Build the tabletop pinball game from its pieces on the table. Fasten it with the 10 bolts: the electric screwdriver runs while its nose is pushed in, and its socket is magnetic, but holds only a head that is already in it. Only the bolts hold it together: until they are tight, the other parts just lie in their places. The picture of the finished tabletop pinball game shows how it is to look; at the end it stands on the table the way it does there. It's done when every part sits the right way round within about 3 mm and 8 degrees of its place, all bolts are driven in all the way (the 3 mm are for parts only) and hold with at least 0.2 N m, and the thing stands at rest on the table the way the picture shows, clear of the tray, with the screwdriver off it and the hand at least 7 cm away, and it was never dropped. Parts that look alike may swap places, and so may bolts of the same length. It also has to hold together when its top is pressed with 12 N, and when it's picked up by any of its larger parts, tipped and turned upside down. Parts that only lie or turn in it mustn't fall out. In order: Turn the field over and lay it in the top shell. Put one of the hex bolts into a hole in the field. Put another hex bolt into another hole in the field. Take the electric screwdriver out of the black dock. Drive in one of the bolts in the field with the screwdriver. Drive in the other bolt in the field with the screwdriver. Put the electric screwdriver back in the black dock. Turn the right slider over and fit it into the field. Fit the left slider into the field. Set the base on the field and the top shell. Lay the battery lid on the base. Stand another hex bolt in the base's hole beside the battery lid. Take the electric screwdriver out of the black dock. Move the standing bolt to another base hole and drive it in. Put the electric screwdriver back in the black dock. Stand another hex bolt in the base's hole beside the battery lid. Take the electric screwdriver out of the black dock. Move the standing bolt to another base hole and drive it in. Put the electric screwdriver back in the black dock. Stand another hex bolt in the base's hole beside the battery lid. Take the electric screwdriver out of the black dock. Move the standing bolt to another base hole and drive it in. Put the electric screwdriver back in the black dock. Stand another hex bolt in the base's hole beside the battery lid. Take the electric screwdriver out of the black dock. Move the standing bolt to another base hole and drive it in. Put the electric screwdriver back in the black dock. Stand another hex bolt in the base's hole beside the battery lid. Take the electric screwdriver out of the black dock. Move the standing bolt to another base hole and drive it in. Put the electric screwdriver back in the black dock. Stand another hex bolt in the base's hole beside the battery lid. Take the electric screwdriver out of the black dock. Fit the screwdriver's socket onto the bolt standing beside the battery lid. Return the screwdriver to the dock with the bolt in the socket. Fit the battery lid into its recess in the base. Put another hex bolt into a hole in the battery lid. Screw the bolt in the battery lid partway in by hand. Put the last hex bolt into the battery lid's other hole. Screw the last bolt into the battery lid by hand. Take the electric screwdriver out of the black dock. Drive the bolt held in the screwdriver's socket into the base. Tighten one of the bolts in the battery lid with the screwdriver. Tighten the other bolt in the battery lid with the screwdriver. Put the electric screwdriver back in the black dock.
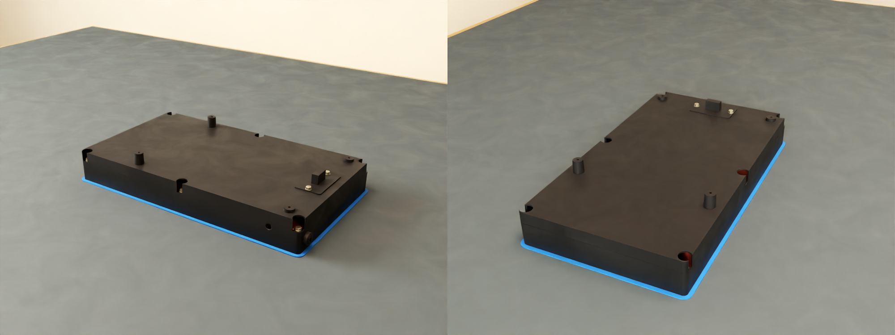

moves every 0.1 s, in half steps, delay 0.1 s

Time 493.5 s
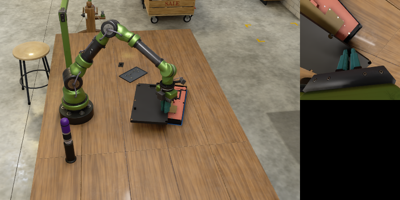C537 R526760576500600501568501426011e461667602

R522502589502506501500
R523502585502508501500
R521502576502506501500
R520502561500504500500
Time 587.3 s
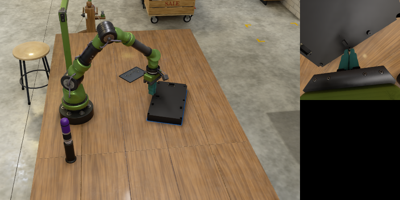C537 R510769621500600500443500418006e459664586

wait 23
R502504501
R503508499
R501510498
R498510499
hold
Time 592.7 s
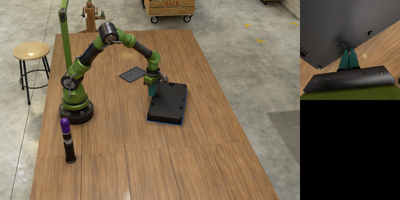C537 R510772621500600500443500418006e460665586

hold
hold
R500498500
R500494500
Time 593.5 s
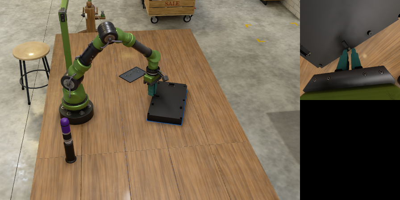C537 R510770621500600500443500418013e459664586

R501484498
hold
hold
R500500500
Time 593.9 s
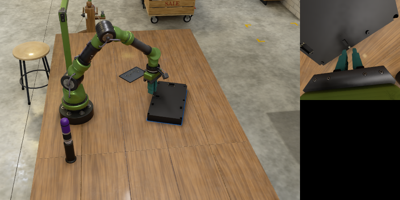C537 R510766621500600500443500418018e457663586

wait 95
R499492497500504500540
R496480492500508500540
R494468481502518501540
R487458468502532501540
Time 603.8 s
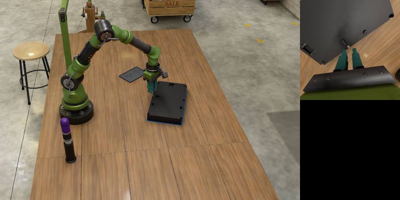C537 R509763620500600500439501421018e456662585

R482446458502542501540
R476438450501550503540
R475436448501556503527
R477440446503558503500
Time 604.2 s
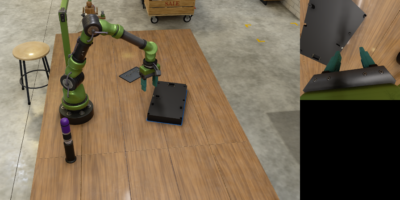C537 R505751610500600502416501446058e443656585

R480448445503558503500
R484456446502558501500
R487464450502558501500
R491470451504556501500
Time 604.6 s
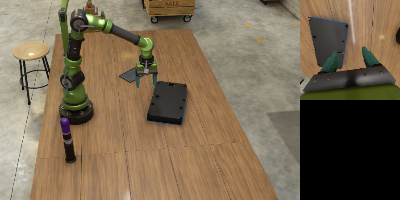C537 R501740598501600504401501488072e431652587

R495474452502556501500
R494476454502558501500
R491480455502558501500
R490486453503558499500
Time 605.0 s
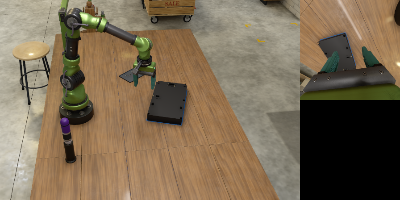C537 R499734588503600506405501531072e425651589

R492490453503556499500
R491492455503556499500
R490496455503556499500
R488498452501558498500
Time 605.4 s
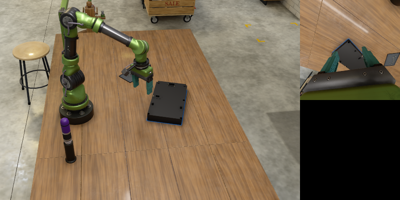C537 R497732577507600506427501569072e422651589

R488500454501558498500
R488500454501558498500
R488500454501556498500
R490500455501556496500
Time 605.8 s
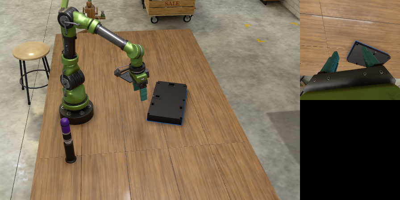C537 R495732567510599503464501593072e420650590

R488498454501558496500
R485498455499558497500
R483500455499558497500
R483500455499558497500
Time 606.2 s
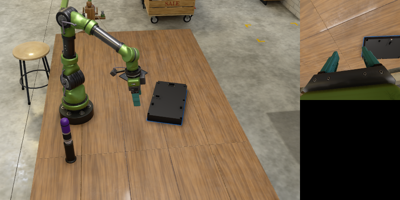C537 R492732557514599498508501600072e418650590

R481500456499556497500
R478500457499556497500
R475500460499558497500
R471502461499558497500
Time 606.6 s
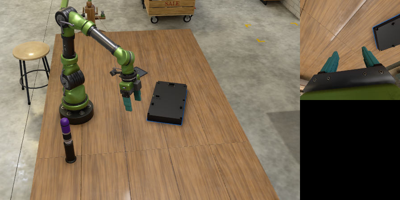C537 R488732547513599492549500587072e417650591

R471502461499558497500
R470500463496558499500
R468498462496558499500
R468498462498558499500
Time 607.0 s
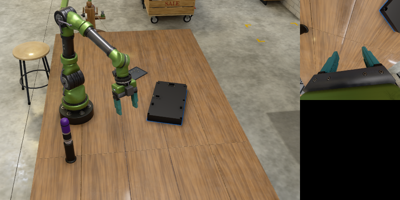C537 R481732539510598485582501557072e416650591

R468498462498558499500
R468500462496558499500
R468500462496556499500
R466500464496556501500
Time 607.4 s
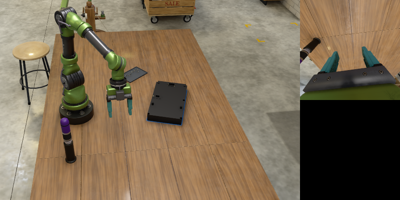C537 R474732530503598480599500516072e416650591

R464498467497558501500
R462498469498558499500
R462496469496558501500
R461496472497558501500
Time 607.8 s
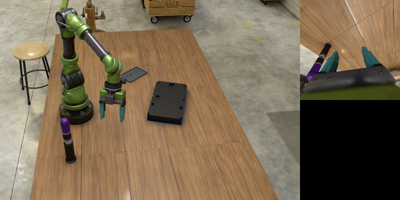C537 R465731523494598479596500472072e418650588

R457496476497558501500
R457494478497558503500
R458492480497556503500
R456490479497556501500
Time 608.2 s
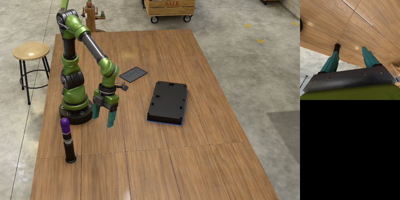C537 R456730517483597482575500434072e419651586

R453490483497558501500
R452490486499558504500
R453488489499556504500
R454488493499556504500
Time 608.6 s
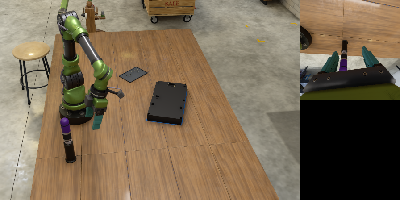C537 R446728514475596490539500408072e420651583

R457488497499552502500e510502495
R461488496499546502500
R465490497499544502500
R467496498501536503500
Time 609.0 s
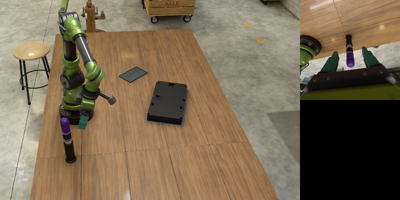C537 R437725513472596499502500400072e421651582

R475502500501522503500
R482512503499510502500
R489514503
R494506500500500500500
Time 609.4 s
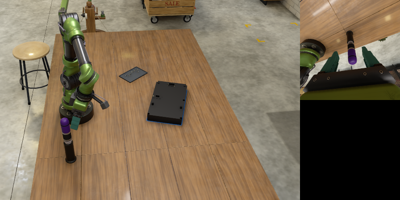C537 R432727513471596504488500401072e422651581

hold
hold
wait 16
R500500500500500500484
R487516502
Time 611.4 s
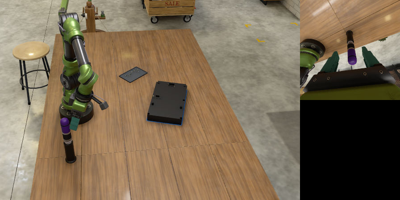C537 R432727513471596504488500401072e421651581

R467540504
R456554505
R454556504
R461548504
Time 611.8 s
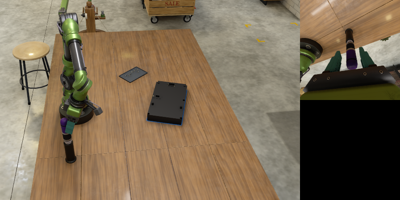C537 R425736514471596504488500401056e421651581

R470536503
R480524502
R487516502
R494510500
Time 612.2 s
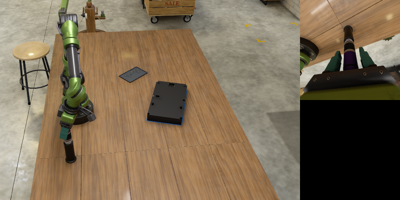C537 R419743514471596504488500401056e421651579

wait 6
R500500500500500500460
R500500500500500500460
R500500500500500500460
hold
